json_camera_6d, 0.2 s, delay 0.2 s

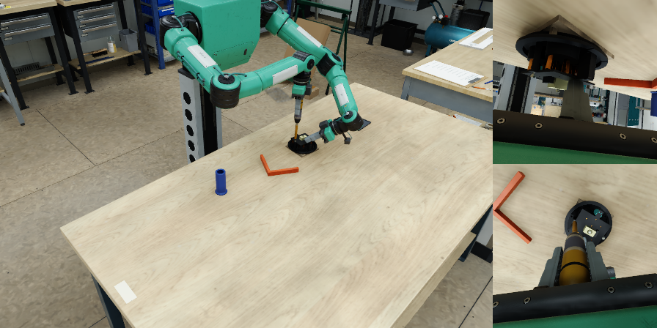R 217 -227 1601, -1 82 57, 31 -54 78, 31. L 271 -107 1677, -80 35 48, -23 57 -79, 0. Base. Camera 960, 0 -81 -59
{"right": {"position": [0.217, -0.227, 1.601], "rotation": [-0.949, -0.185, 0.253, 0.314, -0.543, 0.779], "gripper": 0.031}, "left": {"position": [0.271, -0.107, 1.677], "rotation": [0.550, 0.747, 0.373, -0.232, 0.566, -0.791], "gripper": 0.000}, "base": [0.000, 0.000, 0.000]}

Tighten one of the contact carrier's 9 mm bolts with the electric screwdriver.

{"right": {"position": [0.218, -0.224, 1.603], "rotation": [-0.949, -0.185, 0.254, 0.314, -0.544, 0.778], "gripper": 0.021}, "left": {"position": [0.270, -0.104, 1.681], "rotation": [0.557, 0.743, 0.371, -0.232, 0.569, -0.789], "gripper": 0.000}, "base": [0.000, 0.000, 0.000]}
